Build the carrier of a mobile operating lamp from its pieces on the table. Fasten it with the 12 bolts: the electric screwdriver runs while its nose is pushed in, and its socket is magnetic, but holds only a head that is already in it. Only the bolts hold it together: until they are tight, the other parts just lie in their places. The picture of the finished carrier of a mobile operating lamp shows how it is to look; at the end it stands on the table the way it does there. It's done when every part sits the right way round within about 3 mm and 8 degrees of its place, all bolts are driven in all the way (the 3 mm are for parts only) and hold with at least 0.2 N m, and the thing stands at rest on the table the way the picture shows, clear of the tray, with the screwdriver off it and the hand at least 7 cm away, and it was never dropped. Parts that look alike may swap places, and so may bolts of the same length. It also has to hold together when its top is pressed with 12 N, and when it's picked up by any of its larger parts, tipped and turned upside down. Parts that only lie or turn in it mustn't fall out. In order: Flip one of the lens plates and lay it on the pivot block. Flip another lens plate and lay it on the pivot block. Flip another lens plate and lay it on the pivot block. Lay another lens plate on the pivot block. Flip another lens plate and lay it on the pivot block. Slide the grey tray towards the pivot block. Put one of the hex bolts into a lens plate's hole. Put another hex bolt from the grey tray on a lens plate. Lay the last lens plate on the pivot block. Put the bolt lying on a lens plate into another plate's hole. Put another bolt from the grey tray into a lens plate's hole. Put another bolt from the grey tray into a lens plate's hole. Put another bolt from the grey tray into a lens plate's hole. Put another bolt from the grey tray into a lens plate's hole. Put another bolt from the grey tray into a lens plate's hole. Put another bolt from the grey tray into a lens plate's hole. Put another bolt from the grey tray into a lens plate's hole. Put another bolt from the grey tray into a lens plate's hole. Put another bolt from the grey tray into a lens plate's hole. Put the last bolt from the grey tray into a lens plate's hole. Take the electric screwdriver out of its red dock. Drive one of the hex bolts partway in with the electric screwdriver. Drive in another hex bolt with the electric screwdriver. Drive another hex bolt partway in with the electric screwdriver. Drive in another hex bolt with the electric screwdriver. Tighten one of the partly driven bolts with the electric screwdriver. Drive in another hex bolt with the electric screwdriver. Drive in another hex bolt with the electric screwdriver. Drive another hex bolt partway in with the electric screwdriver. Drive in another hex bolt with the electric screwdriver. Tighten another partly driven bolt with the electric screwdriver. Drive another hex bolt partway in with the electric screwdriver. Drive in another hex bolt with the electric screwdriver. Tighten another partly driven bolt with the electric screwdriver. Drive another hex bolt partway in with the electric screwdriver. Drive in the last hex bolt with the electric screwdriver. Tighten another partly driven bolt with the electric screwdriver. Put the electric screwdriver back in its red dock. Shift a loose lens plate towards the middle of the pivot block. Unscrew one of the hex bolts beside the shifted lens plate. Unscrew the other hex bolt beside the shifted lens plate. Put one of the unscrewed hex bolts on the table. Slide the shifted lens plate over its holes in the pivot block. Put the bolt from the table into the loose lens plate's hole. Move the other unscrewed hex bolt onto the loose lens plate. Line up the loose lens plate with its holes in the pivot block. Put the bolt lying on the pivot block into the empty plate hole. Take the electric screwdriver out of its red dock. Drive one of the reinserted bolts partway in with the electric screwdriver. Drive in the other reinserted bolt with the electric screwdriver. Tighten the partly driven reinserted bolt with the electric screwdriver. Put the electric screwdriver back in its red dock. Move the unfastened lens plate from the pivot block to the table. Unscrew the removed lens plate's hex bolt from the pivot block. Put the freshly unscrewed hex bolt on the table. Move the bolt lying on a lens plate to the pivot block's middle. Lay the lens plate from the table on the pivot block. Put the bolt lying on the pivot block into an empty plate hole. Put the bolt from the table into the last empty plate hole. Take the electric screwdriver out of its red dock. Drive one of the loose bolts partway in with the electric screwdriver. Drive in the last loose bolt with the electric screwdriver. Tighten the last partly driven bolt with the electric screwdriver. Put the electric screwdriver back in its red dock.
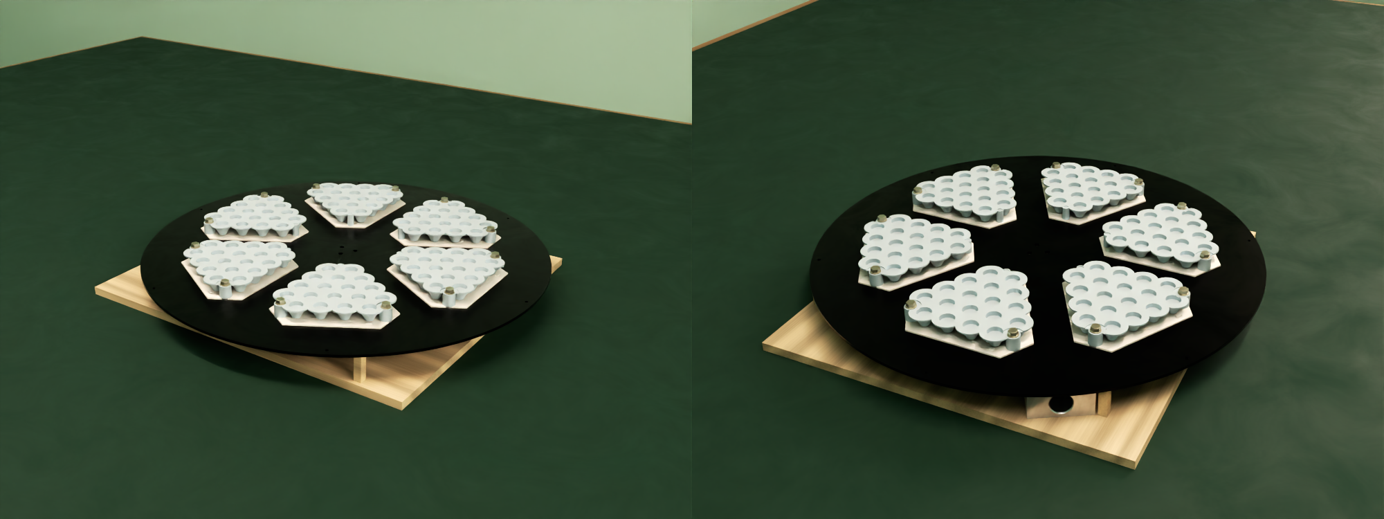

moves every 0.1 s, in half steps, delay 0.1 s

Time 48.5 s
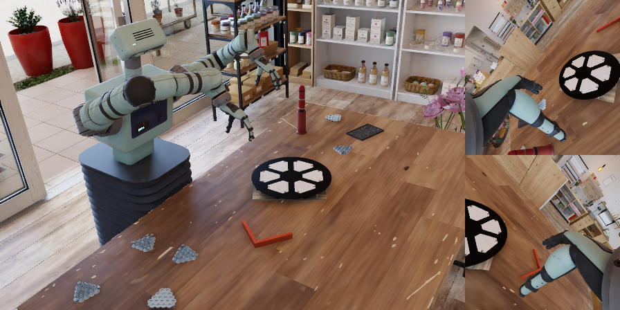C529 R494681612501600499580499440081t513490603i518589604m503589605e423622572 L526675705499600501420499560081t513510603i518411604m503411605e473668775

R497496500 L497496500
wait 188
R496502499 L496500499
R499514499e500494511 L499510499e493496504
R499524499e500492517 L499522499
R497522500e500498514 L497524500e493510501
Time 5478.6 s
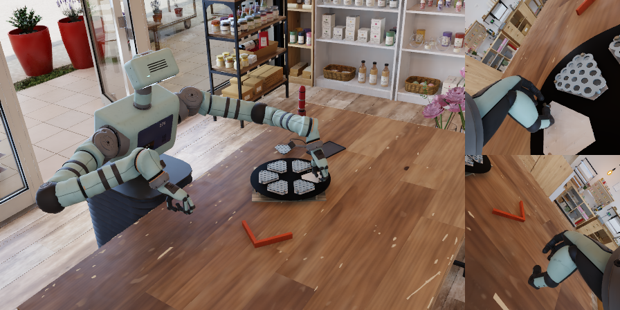C529 R444717553502600500589498454018t514518591i514560592m505536562e353688541 L567744630499600505468495595008t514475591i515446592m505464562e516708710

L497496500500574500500
L497496500500562500500
L499496501500546500500
L497496503500524500500
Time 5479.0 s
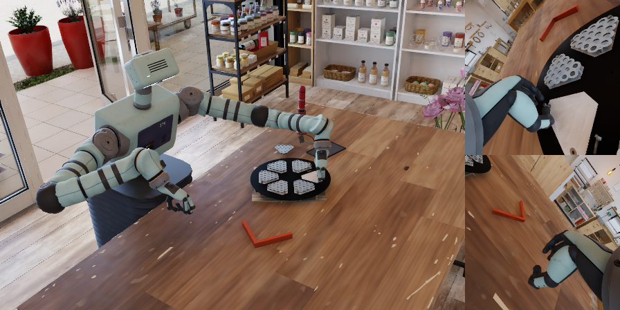C529 R444717553502600500589498454018t514518591i514560592m505536562e353688541 L567744630501600504515496599008t514475591i515446592m505464562e516706698

L496496501501508499500
hold
hold
hold
hold
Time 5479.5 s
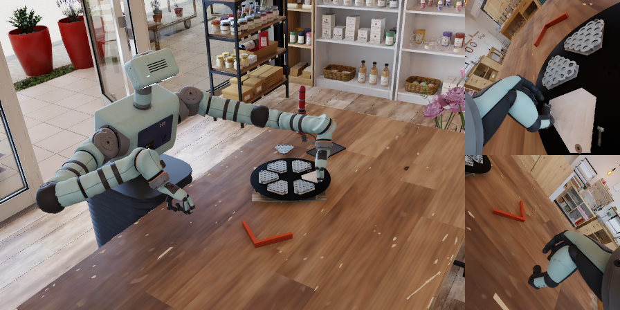C529 R444717553502600500589498454018t514518591i514560592m505536562e353688541 L567744629502600505518495598008t514475591i515446592m505464562e516705697

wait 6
Lt500496500i500504500
Lt500495500i500505500
Li500505500
Li501505500
Li501506500
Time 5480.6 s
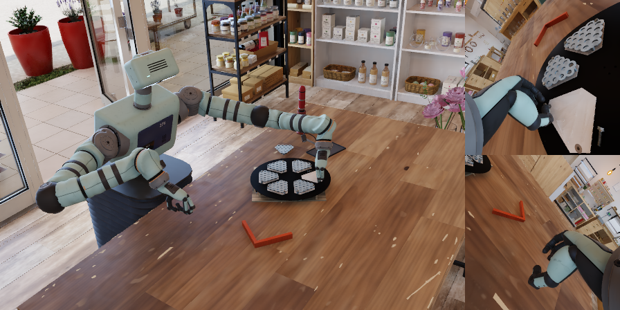C529 R444717553502600500589498454018t514518591i514560592m505536562e353688541 L567744629502600505518495598001t514471591i515450592m505464562e516705697

Lt500498500
Lt500497500i500505499
Lt500496500i500501499
Lt500500499i500502499
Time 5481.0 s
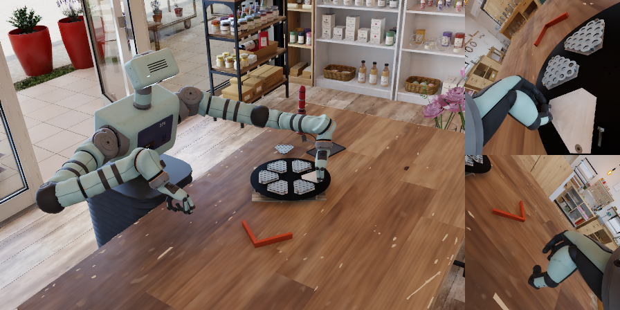C529 R444717553502600500589498454018t514518591i514560592m505536562e353688541 L567744629502600505518495598000t514469591i516455593m505464562e516705697

Lt501498498i501504498m500500499
Lt501497497i501505497m500500497
Li501505497
L497496503m500500497
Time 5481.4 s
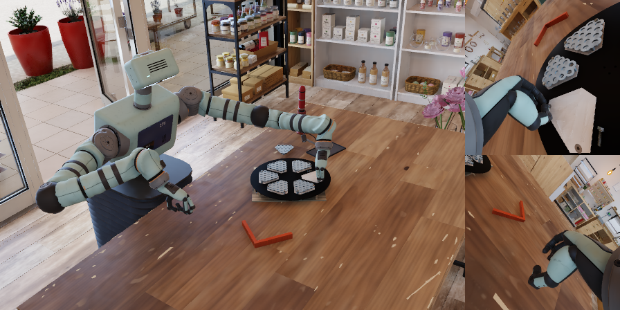C529 R444717553502600500589498454018t514518591i514560592m505536562e353688541 L567744629502600505518495598000t515469590i516455592m505464561e516705697

Lm500500497
hold
L497498503m500500497
hold
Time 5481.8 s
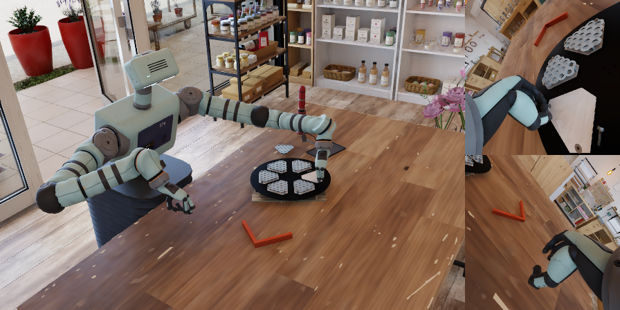C529 R444717553502600500589498454018t514518591i514560592m505536562e353688541 L567744630502600505518495598000t515469590i516456592m505464557e516705697

Lt500497499m500500498
L497498503500496500500m500499498
L499498501500486500500
L499498501499476499500
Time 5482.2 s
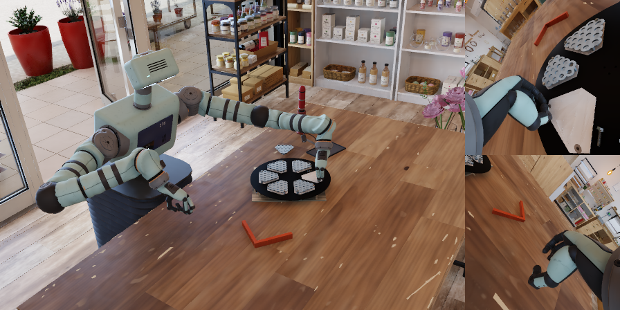C529 R444717553502600500589498454018t514518591i514560592m505536562e353688541 L567744630501600505515495599000t514469590i516456592m505463555e516706698

L500498503499462499500
L500498503499452501500
L499498501499450501500
L499498501500450500500
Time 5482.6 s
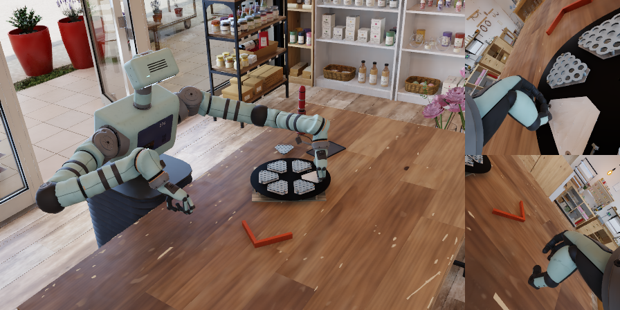C529 R444717553502600500589498454018t514518591i514560592m505536562e353688541 L567744630500600505484495599000t514469590i516456592m505463554e516708707

L497498503499448499500
L497498503499448499500
L499498501500450500500
L499498501500450500500
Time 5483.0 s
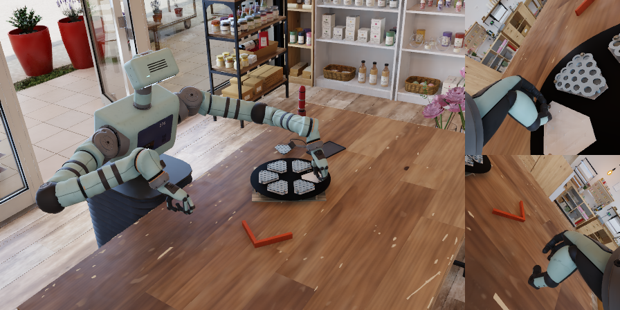C529 R444717553502600500589498454018t514518591i514560592m505536562e353688541 L568744631499600504447496585000t514469590i516456592m505463554e516707712

L499498501500450500500
L499498501500450500500
L499498501500448500500e503492486
L496498501500448500500
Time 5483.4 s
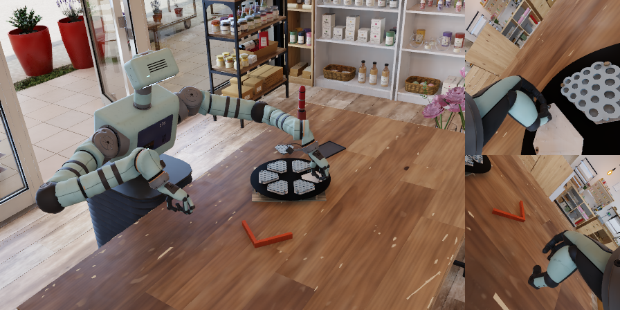C529 R444717553502600500589498454018t514518591i514560592m505536562e353688541 L568744631497600504419496559000t514469590i516456592m505463554e516706711

L497496503500450500500
L499496501500450500500
L499496501500448500500
L497496503500448500500t501497499
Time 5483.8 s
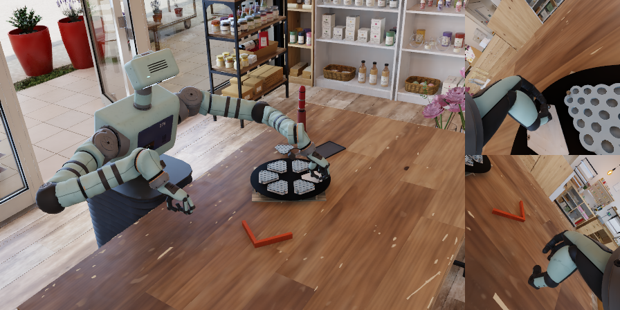C529 R444717553502600500589498454018t514518591i514560592m505536562e353688541 L568744632496600502403496523000t514469590i516456592m505463554e516706706

L497496503500450500500
L497496503501450499500i501505497
L496496501501448499500
L497496500499448499500
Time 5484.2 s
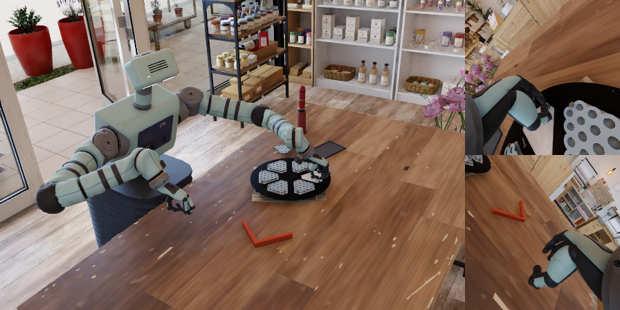C529 R444717553502600500589498454018t514518591i514560592m505536562e353688541 L567744633496600501401496483000t514469590i516456592m505463554e516706697

L496496501499450499500
L494498503500450500500
L497498503500450500500
L497498503500452500500t501497499
